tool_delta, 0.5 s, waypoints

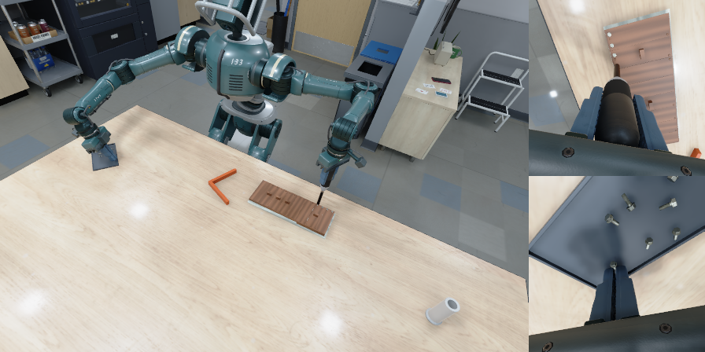R -560 834 870, 37 93 -3, 7 0 100, 2. L 278 682 674, 0 100 0, -82 0 -58, 32. Base. Camera 1612, 6 71 70, 100 -9 0

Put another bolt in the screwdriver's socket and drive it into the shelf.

R496500493500499499499 L500499500500500500468 B500500500
